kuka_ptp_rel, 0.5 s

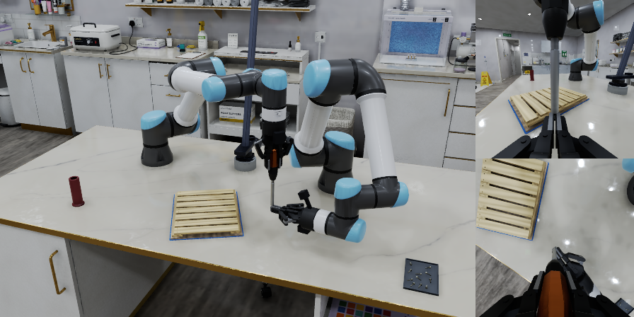R joints 49 45 37 82 90 11, 476 266 272, 0 0 -100, -62 78 0, 31. L joints -27 32 110 57 42 3, 481 287 98, -25 -97 -5, -97 25 0, 2. Camera 1807 642 905, -85 -32 -41, -34 94 -2

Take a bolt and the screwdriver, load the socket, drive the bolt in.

R: GRIP(21.3)
L: PTP_REL {A1 -0.10, A2 0.08, A3 -0.05, A4 0.13, A5 0.08, A6 0.07}
L: GRIP(17.0)
